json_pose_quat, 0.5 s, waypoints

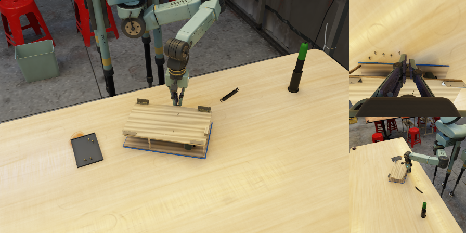R 632 58 823, -1 0 -100, 49 87 0, 6. Base. Camera 1618 -281 1713, -70 23 -68, 34 94 -3
{"arm": {"position": [0.632, 0.058, 0.823], "rotation": [0.003, -0.255, -0.967, 0.001], "gripper": 0.006}, "base": [0.000, 0.000, 0.000]}

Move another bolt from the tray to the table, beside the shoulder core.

{"arm": {"position": [0.633, 0.058, 0.802], "rotation": [0.003, -0.214, -0.977, 0.001], "gripper": 0.000}}
